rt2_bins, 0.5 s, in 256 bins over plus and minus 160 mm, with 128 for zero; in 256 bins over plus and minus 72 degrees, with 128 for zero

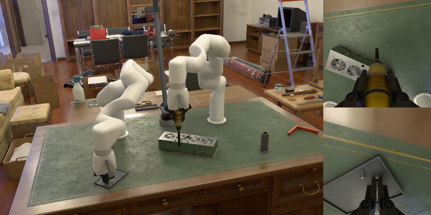R 572 -445 29, -10 -3 -99, 25 -97 0, 2. L 502 -61 260, 1 -1 -100, -12 -99 1, 32. Camera 1867 -446 856, -91 20 -36, 24 97 -5

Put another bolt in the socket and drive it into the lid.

0 125 152 156 142 129 143 255 128 128 128 128 128 128 255
